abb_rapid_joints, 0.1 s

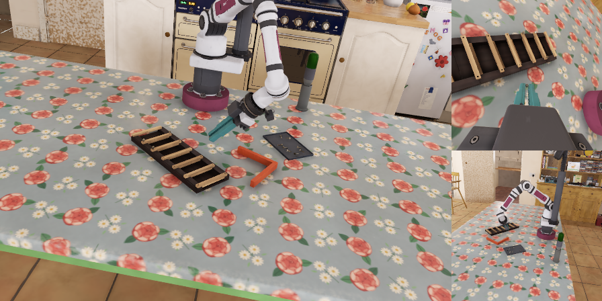R joints -32 51 94 -54 79 94, 348 82 58, -8 -63 -77, -87 -33 36, 6. Camera 1395 191 644, -86 -6 -51, -13 98 12
MoveAbsJ [-32.4,50.6,94.1,-54.2,79.1,94.2], vmax, fine, tool0;
g_MoveTo 6.1;

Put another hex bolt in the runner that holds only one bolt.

MoveAbsJ [-27.7,47.0,101.9,-58.0,72.2,115.2], vmax, fine, tool0;
g_MoveTo 5.3;
